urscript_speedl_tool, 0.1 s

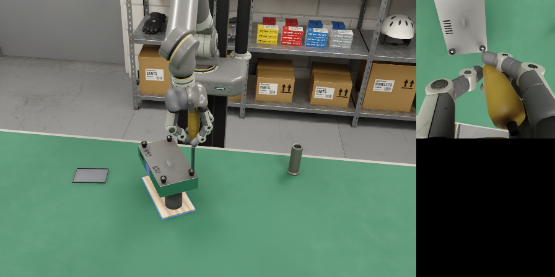R -28 734 1094, 11 99 7, 95 -12 29, 21, tips 0 -15 175, 30 2 172, 0 30 180, -30 2 173. Base. Camera 1031, 2 56 83, 100 -3 0

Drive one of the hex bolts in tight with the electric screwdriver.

speedl(in_tool([0.017, -0.003, 0.014, 0.00, 0.00, 0.00]), a=5)
rq_move(244)
set_thumb([0.000, 0.000, 0.000])
set_index([0.000, 0.000, 0.000])
set_middle([0.000, 0.000, 0.000])
set_ring([0.000, 0.000, 0.000])
set_base([0.000, 0.000, 0.00])
